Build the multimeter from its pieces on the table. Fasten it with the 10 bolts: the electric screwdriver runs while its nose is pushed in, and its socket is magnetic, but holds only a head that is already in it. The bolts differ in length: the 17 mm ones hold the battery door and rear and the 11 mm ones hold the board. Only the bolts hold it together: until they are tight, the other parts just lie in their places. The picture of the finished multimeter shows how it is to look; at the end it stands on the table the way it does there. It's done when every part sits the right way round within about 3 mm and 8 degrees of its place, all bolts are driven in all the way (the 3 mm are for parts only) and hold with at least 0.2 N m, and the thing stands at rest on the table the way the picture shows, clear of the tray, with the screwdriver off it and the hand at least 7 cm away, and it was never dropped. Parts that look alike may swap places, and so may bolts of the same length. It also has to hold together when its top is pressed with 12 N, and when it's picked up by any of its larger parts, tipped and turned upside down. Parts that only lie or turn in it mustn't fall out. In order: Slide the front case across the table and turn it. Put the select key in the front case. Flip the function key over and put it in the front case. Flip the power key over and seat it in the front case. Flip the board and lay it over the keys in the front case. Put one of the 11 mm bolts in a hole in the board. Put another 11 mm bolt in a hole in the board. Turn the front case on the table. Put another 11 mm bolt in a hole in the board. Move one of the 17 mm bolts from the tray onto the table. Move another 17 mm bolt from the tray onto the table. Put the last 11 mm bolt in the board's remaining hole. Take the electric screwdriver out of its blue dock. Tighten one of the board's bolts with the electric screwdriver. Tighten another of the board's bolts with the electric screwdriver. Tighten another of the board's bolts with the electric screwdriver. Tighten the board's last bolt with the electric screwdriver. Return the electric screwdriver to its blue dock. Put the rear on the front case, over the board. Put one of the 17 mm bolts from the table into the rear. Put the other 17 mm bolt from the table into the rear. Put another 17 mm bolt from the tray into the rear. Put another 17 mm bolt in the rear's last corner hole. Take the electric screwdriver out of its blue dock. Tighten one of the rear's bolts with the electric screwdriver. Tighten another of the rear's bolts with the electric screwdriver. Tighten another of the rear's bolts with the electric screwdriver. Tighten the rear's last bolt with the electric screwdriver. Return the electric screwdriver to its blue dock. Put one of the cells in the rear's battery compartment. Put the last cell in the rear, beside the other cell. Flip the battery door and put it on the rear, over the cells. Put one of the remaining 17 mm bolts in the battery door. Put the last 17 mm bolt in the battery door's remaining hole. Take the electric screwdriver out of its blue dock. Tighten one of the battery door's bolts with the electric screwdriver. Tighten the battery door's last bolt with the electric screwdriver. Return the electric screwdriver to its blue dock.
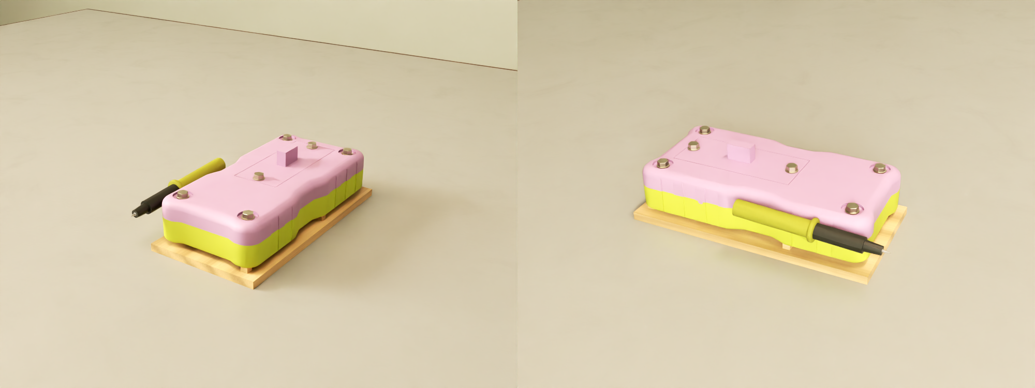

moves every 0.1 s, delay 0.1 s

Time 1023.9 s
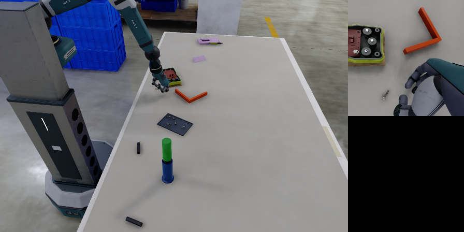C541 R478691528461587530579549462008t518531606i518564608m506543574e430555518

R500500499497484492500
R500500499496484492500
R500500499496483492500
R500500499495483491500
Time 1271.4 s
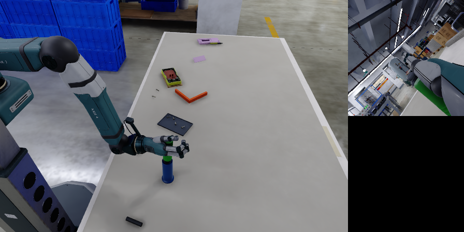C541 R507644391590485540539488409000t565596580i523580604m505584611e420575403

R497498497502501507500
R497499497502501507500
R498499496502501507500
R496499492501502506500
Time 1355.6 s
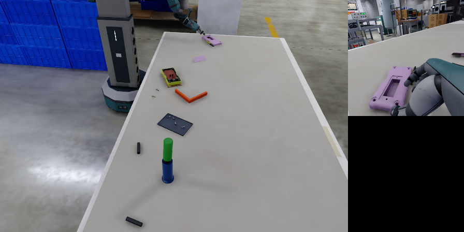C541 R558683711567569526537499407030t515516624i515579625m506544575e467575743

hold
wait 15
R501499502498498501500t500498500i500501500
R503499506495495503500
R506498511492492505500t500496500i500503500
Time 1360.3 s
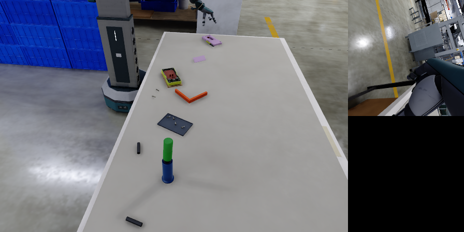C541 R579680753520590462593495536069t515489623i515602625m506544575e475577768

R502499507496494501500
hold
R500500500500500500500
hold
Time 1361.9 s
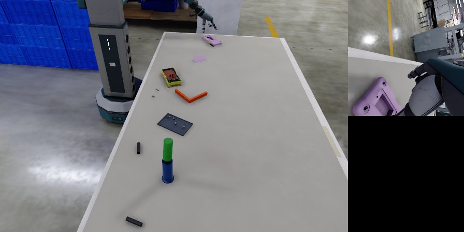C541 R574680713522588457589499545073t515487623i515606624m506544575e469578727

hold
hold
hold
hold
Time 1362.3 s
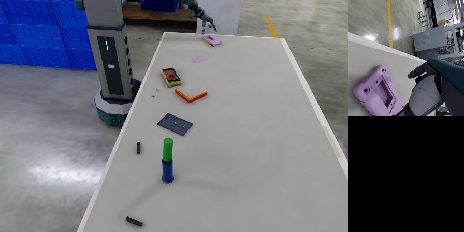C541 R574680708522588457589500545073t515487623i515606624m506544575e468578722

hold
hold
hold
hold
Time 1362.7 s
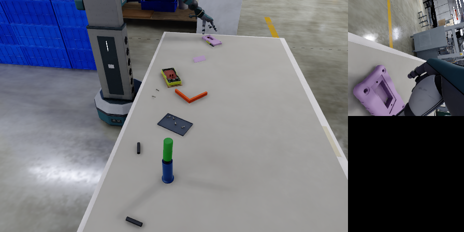C541 R574680708522588457589499545073t515487623i515606624m506544575e468578722

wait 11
R500505501
R500515502
R500524502
R500525502
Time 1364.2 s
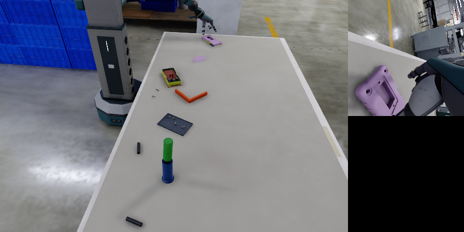C541 R574682708522588457589500545073t515487623i515606624m506544575e468581722

R500522502
R500518502
R500513501
R500506501
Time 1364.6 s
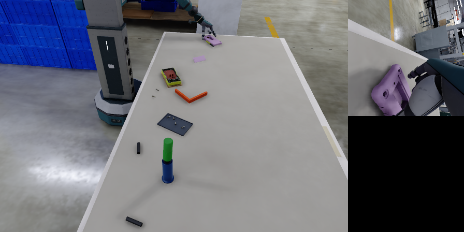C541 R574692709522588457589499545073t515487623i515606624m506544575e469589722

hold
Rt500509502i500496502
R500500500t500517502i500488502
Rt500516501i500488501
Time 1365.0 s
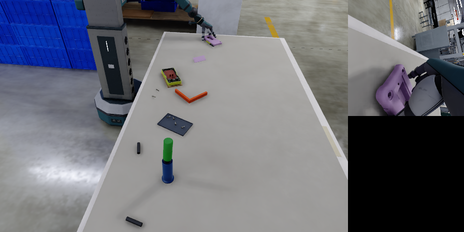C541 R574693709522588457589499545070t515489623i515605624m506544575e469591722

Rt500511500i500487500
Rt500499500i500499500
Rt500503501i500495502m501500498
Rt500509501i500492502m501500497
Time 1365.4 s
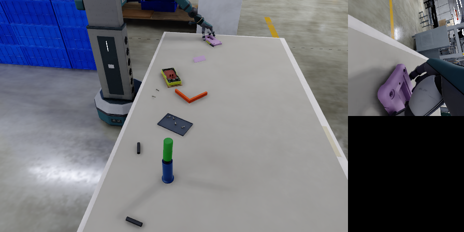C541 R574693709522588457589499545055t515500624i515595625m506544575e469591722

Rt500510501i500490502m500500497
Rt500510501i500490501m500500497
Rm500500497
Rm500500497
Rm500500497
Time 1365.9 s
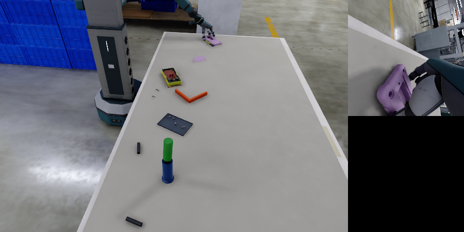C541 R574693709522588457589499545053t515501625i515594626m506544570e469591722

Rm500500497
Rm500500497
Rm500500497
Rm500500497
Rm500501498
Rm500501498
R499500500498498499500
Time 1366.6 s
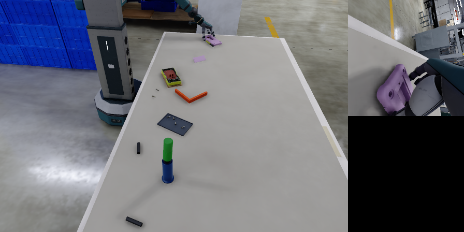C541 R574693709522588457589499545054t515501625i515594626m506545563e469591722

R498500500496496497500
R497500500493494496500
R496501500492493495500
R496501500491493495500
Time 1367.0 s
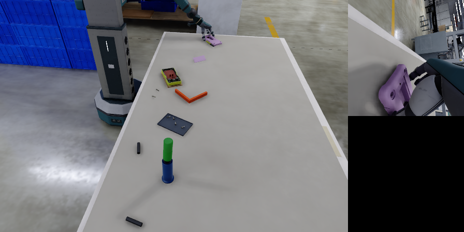C541 R573693709529584453586499551054t515501625i515594626m506545562e469590722

R496502499491493494500i501491501
R496501499491493493500
R496501500491494493500
R497501500491494493500
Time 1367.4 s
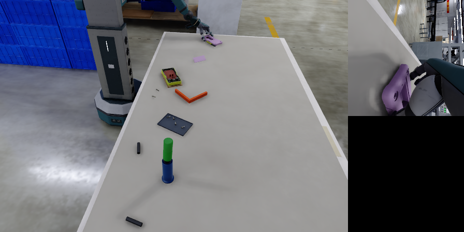C541 R572693708541574446581499559054t515501625i515594626m506545562e469588723

R497502500492495494500
R497502499493496495500
R498501499496498497500
hold
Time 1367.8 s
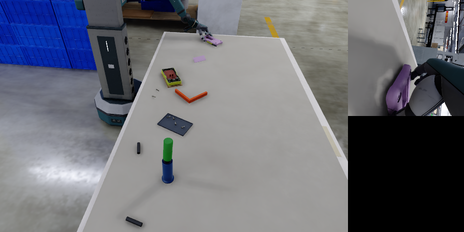C541 R571694708549565442577499564053t515501625i515594626m506545562e469589723

R500500500
hold
Rt500508501i500492501
Rt500503500i500497500
Rt500499500i500501500
Rt500497500i500503500
Rt500495500i500505500
Rt500491499i500508499m500499504
Rt500492499m500499506
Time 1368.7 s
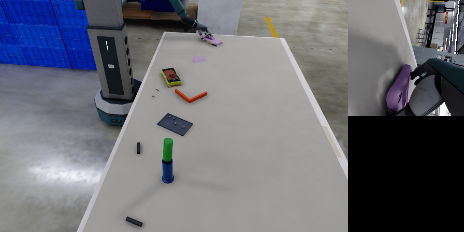C541 R571694708550564442576499565059t515497625i515598626m506545562e469589723

Rm500500507
Ri500502499m500500506
Rm500500505
Rt500499500m500499504
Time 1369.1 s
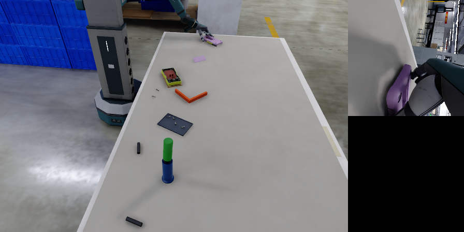C541 R571694708550564442576499565068t515490624i515602625m506544570e469589723

Ri500504499
Ri500505499m500500501
hold
hold
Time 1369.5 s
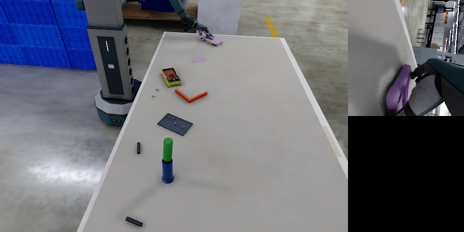C541 R571694708550564442576499565069t515489623i515603625m506543574e469589723

hold
hold
Ri500499500
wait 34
R500499500t500501501i500499501
R500489500t500499500i500502500
R500475500
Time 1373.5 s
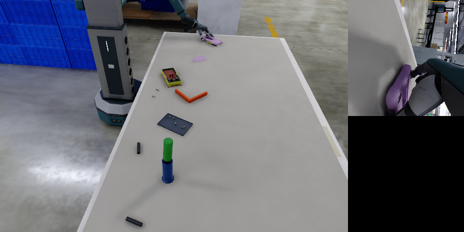C541 R571694708550564442576499565070t515489623i515604624m506543574e469589723

R500466500
R500467500t500499500
R500479500
R500491500
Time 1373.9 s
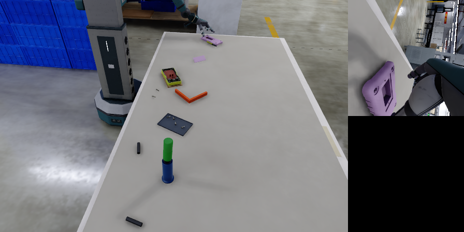C541 R571682708550564442576499565071t515488623i515606624m506543574e468578723

hold
hold
hold
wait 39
R500503500
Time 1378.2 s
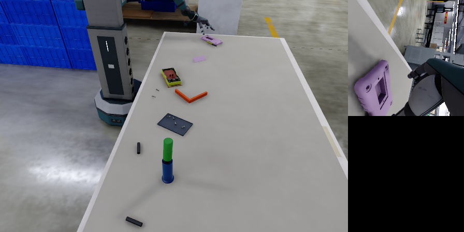C541 R571680708550564442576499565072t515488623i515606624m506543574e468576723

R501513499
R501523499
R501526499501501501500
R500523500
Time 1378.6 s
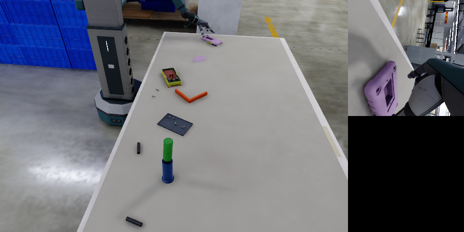C541 R572686708550564442576499565072t515488623i515606624m506543574e468581723

R500519501
R500514501
R500507501
hold
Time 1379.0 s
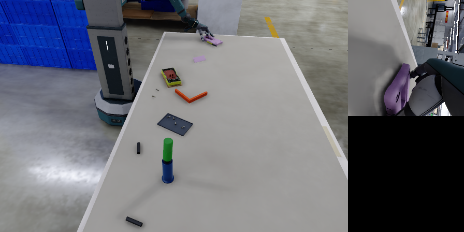C541 R572693708549565442577499564072t515488623i515606624m506543574e469588723

hold
R500500500t500512502i500493502
Rt500516502i500489502
Rt500514500i500488501
Rt500509500i500488500
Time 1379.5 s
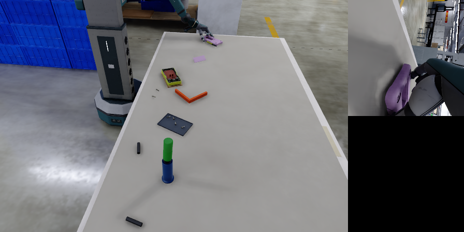C541 R572694708549565442577499564058t515498625i515599626m506543574e469589723

Rt500499500i500499500
Rt500503501i500496501m500500499
Rt500509501i500493502m500500497
Rt500510501i500492502
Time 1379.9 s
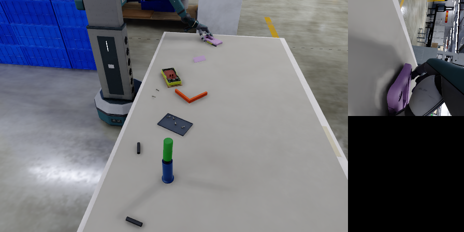C541 R572694708549565442577499564055t515500625i515595625m506544574e469589723

Rt500511500i500490501m500500497
R500500500m500500497
Rm500500497
Rt500510501m500500497
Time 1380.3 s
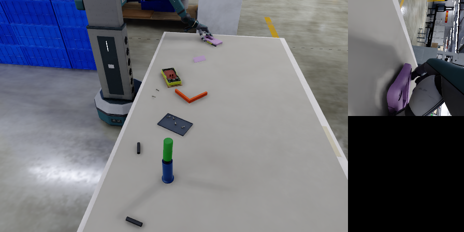C541 R572694708549565442577499564052t515502625i515594626m506544570e469589723

Ri501490501m500500497
Rm500500497
Rm500500497
hold
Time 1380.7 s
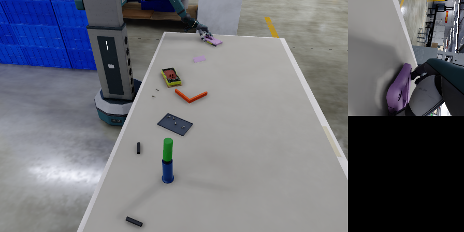C541 R572694708549565442577499564052t515501625i515594626m506544566e469589723

Rm500501498
hold
R499500500501501501500m500501499
R497499500504503503500
R495499500507505505500
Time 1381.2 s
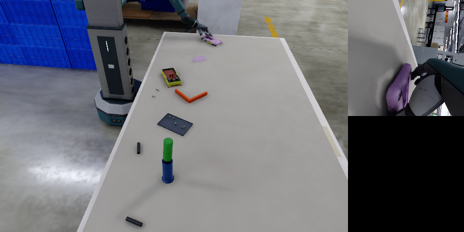C541 R572694708549566442577499564053t515501625i515594626m506545563e469589723

R493498500508506506500
R493498500509506507500
R493498500509506507500
R494498500509507506500
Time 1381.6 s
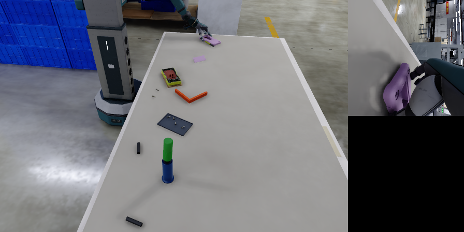C541 R569694708539575447582499558053t515501625i516594626m506545563e469585722

R493499500509507506500
R492499499509507506500
R491499499508508505500
R491499499508508505500t502510501
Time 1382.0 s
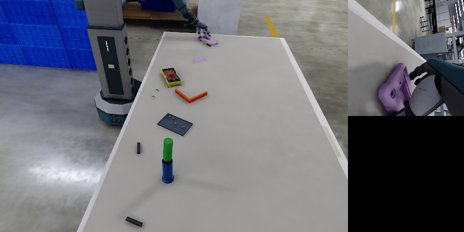C541 R565694709527584454587499549053t515501625i516594626m506545563e468582722

R490500499508509505500
R490499499509509504500
R490499498508509504500i500490501
R490499498508509503500t501510500
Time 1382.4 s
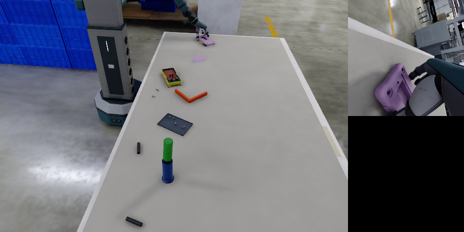C541 R562694709518590461592499540053t515502625i515594626m506545563e468579721

R490499498508510503500
R489499499508510503500
R489499498508510502500
R489500498508510502500
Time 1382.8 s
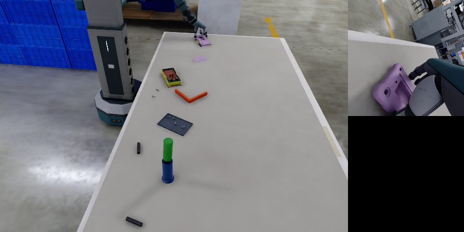C541 R556693708508595471597500525053t515502625i515594626m506545563e467576720

R489500498507510502500
R489500498507510502500
R488500498507510501500
R488500497507510501500
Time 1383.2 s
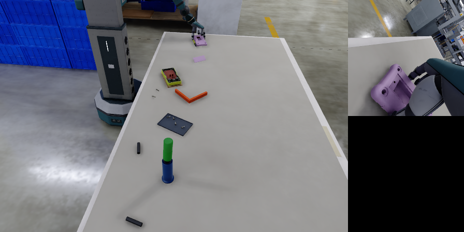C541 R552693708502598481599500511053t515502625i515594626m506545563e467573719

R488499497507510500500
R488500497507511500500
R488500497507511500500
R488500497507511500500
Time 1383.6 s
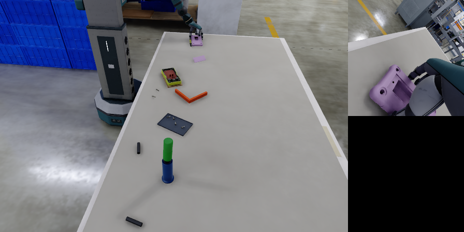C541 R547693708500600491600500496053t515502625i515594626m506545563e466570717

R487500497507511500500
R487500497507510499500
R488500497506510499500
R491500497505508499500
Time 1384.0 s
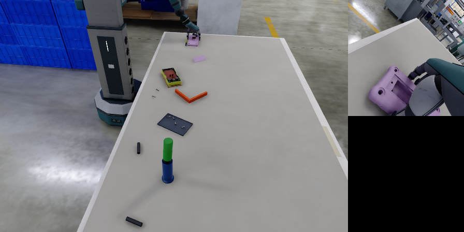C541 R541693707500600502598500481053t515502625i515594626m506545563e465567716

hold
hold
hold
hold
